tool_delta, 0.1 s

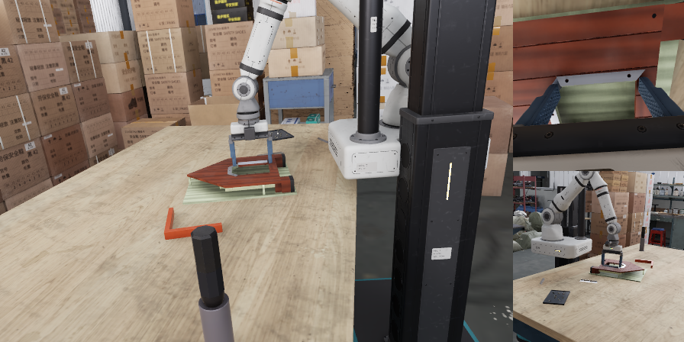R -43 372 1109, 0 100 0, 100 0 3, 100. Base. Camera 427, -3 34 94, 100 8 0

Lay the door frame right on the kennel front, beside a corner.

R500500500500500500497 B500500500
